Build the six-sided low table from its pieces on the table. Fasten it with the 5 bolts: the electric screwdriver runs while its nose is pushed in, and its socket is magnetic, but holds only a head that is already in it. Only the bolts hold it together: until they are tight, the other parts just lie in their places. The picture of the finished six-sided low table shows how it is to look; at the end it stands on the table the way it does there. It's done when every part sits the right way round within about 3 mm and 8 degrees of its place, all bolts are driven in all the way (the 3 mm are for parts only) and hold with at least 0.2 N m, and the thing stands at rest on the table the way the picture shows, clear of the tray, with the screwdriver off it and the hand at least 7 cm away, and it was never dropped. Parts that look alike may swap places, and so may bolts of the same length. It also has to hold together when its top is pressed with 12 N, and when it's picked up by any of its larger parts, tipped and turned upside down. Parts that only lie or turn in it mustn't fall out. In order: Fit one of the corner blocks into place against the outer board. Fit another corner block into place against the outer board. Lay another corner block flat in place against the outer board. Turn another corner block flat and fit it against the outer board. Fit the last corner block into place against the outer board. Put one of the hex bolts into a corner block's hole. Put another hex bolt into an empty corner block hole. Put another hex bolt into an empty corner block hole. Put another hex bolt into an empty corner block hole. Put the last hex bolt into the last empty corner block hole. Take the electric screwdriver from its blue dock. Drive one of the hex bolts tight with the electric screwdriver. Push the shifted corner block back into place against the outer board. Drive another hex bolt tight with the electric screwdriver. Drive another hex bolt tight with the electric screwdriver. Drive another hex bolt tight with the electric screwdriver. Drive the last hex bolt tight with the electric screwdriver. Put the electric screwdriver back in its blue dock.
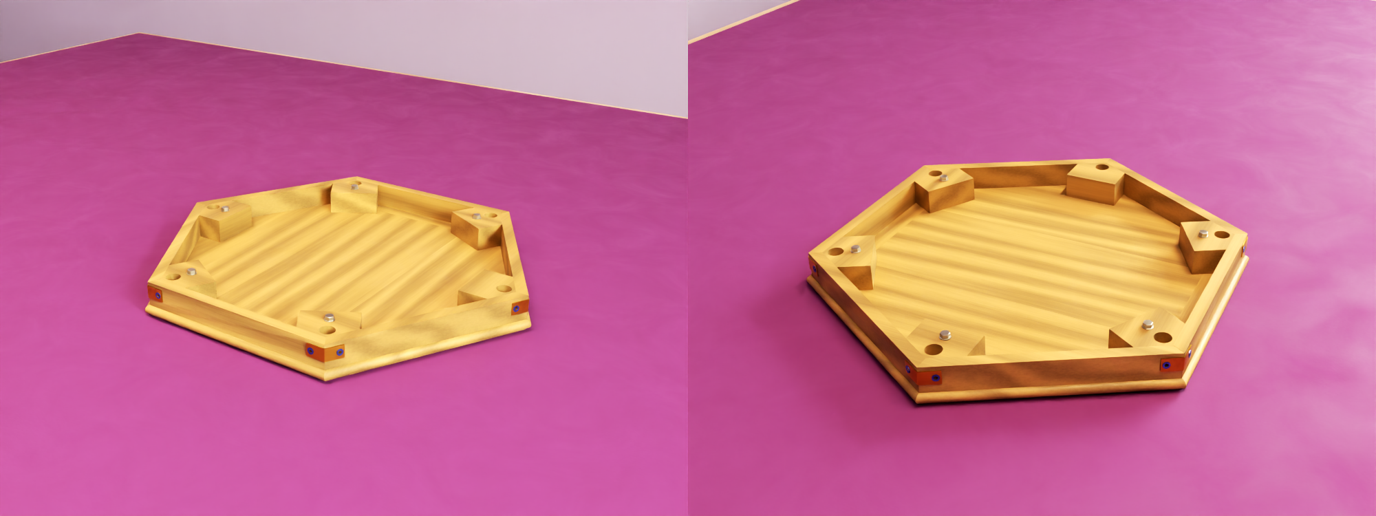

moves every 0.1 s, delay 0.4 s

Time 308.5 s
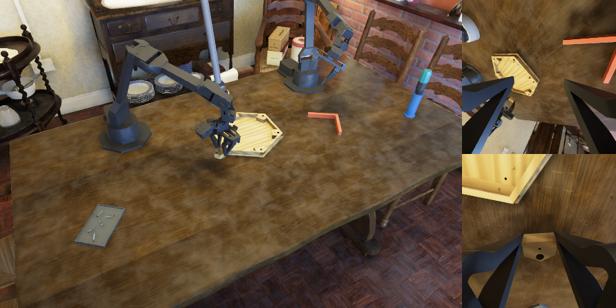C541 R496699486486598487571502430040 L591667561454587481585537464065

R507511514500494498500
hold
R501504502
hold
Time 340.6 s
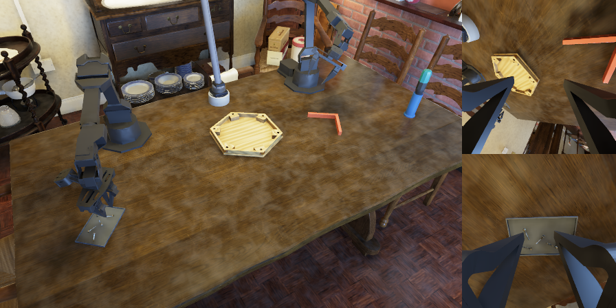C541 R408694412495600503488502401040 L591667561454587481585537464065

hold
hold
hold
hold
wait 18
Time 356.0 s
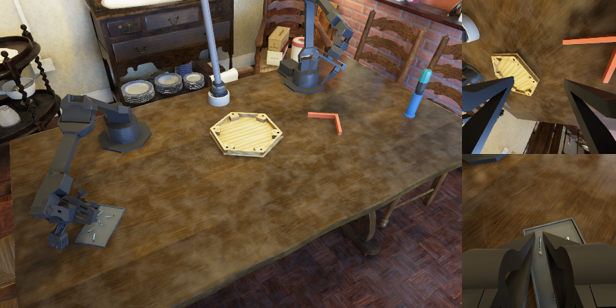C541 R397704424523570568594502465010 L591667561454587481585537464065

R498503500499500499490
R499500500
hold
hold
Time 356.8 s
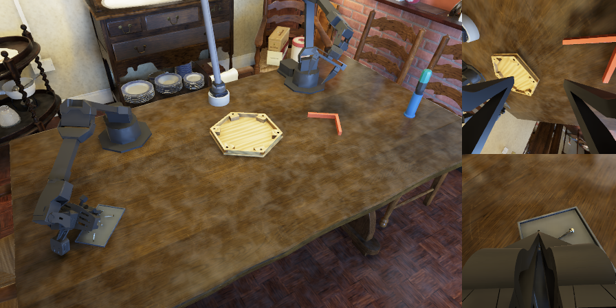C541 R397709423526569567593501463001 L591667561454587481585537464065

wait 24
R500489498498500501500
R502473494496500500500
R511461492493497502500
R523453490488494505500
R540454488483489508500
R555460488480484510500
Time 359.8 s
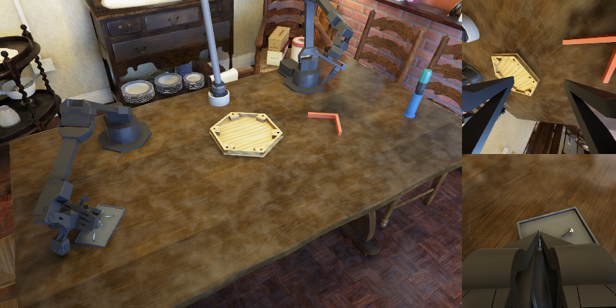C541 R397709424526569567593501463002 L591667561454587481585537464065

R567469490478482511500
R575474493477480510500
R577477496476480509500
R577479499475480507500
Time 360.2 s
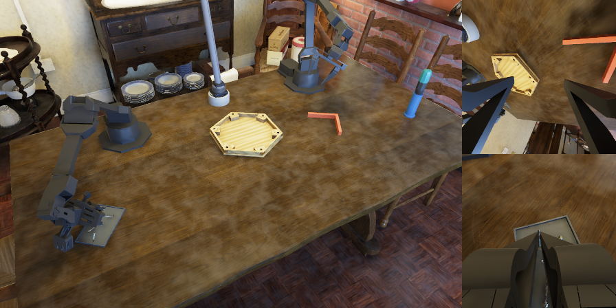C541 R405702422515576564595505471002 L591667561454587481585537464065

R576481503475481505500
R576481507475481503500
R575482510475481501500
R574482512475480499500
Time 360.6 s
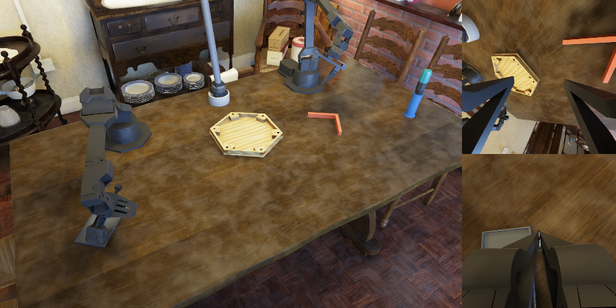C541 R424701420496586551598512487002 L591667561454587481585537464065

R574482514476480497500
R574481516477480496500
R574478519477481495500
R574474522478481493500
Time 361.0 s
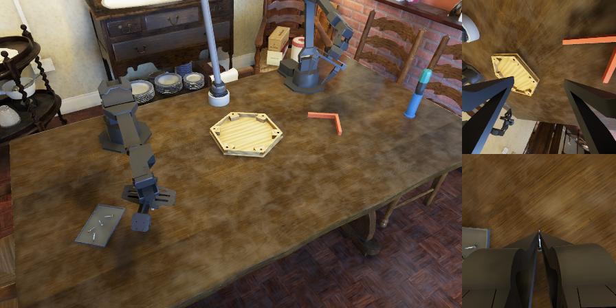C541 R447702423483594530599516504002 L591667561454587481585537464065

R574470526479481492500
R574469530480481490500
R573468535481481490500
R571468539481481489500
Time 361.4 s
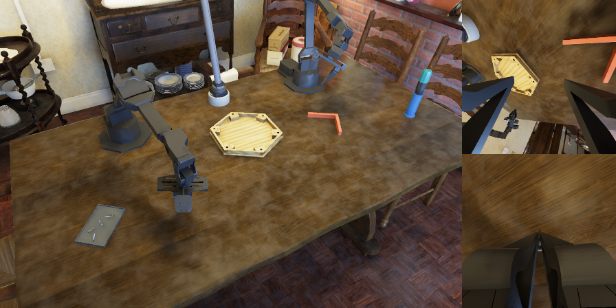C541 R471702429480598503596518523002 L591667561454587481585537464065

R568466542482481488500
R566465545483480487500
R562465547485481486500
R560465549486481486500
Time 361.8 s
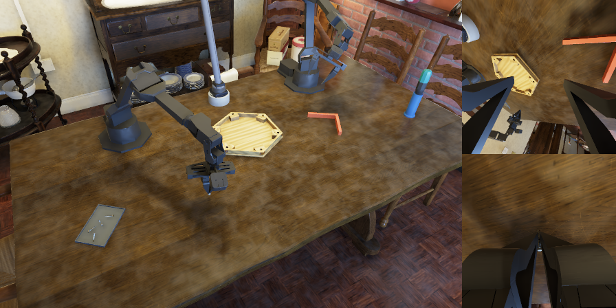C541 R489701437486598486592518536002 L591667561454587481585537464065

R557466552487481485500
R555465555488481485500
R552465558489480485500
R550464560490480485500
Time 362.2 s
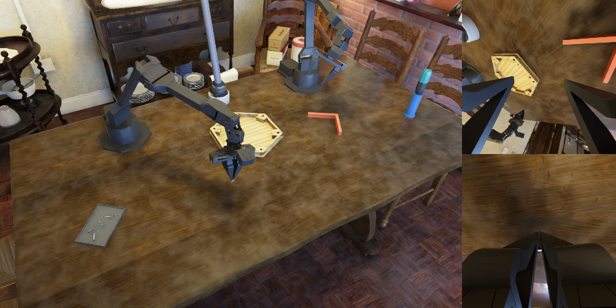C541 R508698451499596470584516551002 L591667561454587481585537464065

R547466562491480484500
R545467564492481484500
R541470566493481484500
R537472569494480485500
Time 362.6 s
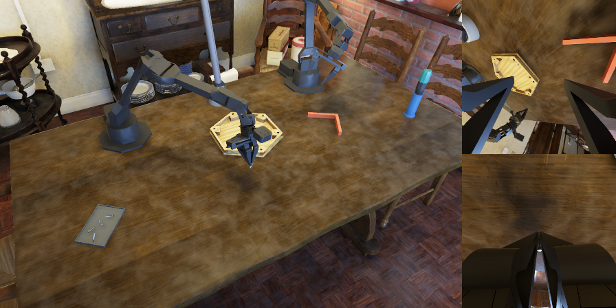C541 R524696467516591462574514566002 L591667561454587481585537464065

R533472571495480485500
R530471573496480485500
R527470574497480485500
R524471573498481485500
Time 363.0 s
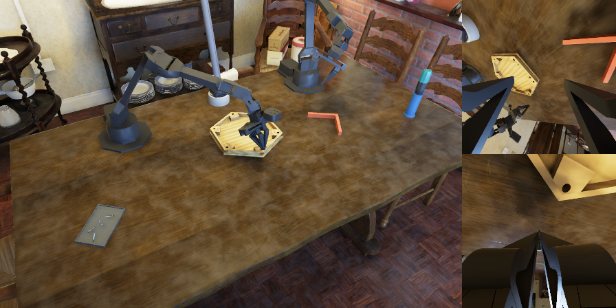C541 R537694486533586461561512578002 L591667561454587481585537464065

R519484562498484488500
R513503544499489492500
R507515526499493495500
R503521513
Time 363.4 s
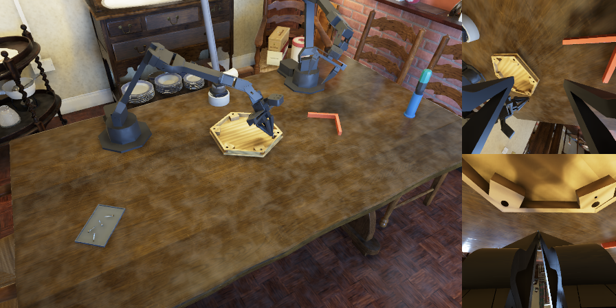C541 R545695507549581467544510589002 L591667561454587481585537464065

R500519506
R500508504
hold
hold
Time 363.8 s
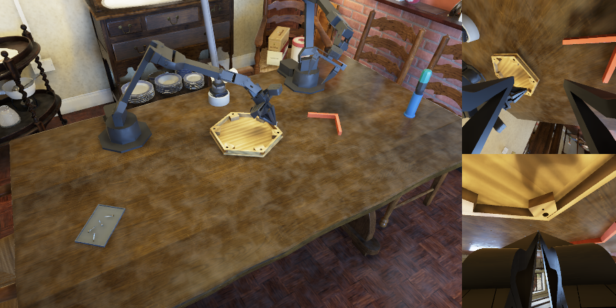C541 R549697521558576472535508594002 L591667561454587481585537464065

hold
hold
hold
hold
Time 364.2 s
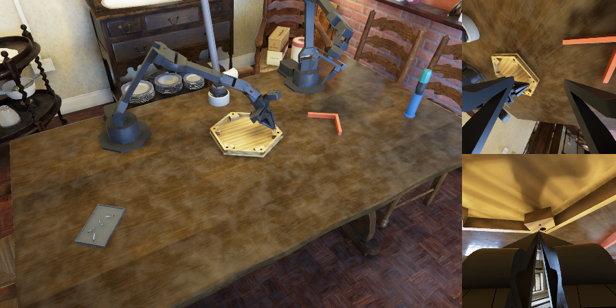C541 R549701521558576472534508594002 L591667561454587481585537464065

hold
hold
hold
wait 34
R502492502
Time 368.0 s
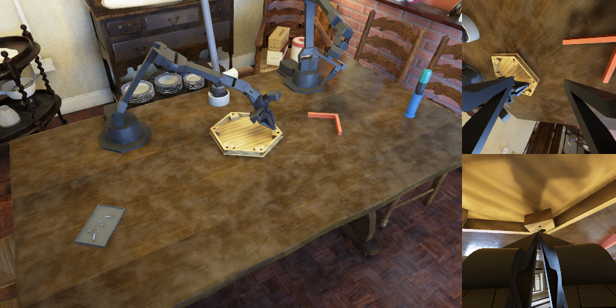C541 R549702522558577473534508594002 L591667561454587481585537464065

R502484502501500497500
R503477503501500496500
R503476503
R503475503
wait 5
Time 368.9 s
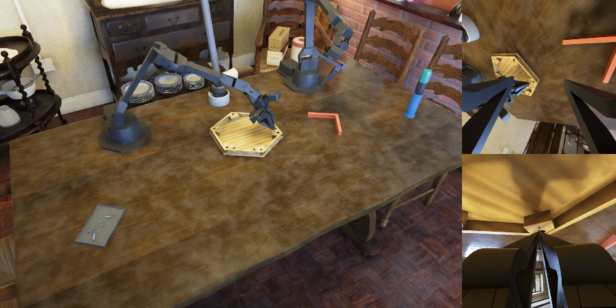C541 R548702522558577473534508594002 L591667561454587481585537464065

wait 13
R503482501500500496500
R502492501500499498500
R502498501
R502500502500499499500
R501501501
hold
hold
hold
hold
